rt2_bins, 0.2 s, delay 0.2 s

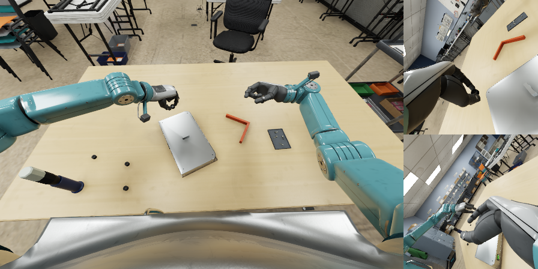R 488 -182 1031, -65 76 11, 74 66 -13, 14, tips 15 26 124, 15 67 126, 6 44 74. L 549 112 937, 26 -5 -96, -59 78 -20, 5, tips 15 -32 125, 15 -61 126, 7 -44 68. Base. Head -1 58. Camera 130 -2 1368, 53 -1 -85, -2 -100 0

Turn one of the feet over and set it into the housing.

0 128 128 128 128 128 128 217 128 128 128 128 128 128 128 128 128 131 138 115 134 138 109 255 128 128 128 128 128 128 128 128 128 128 128 128 128 128
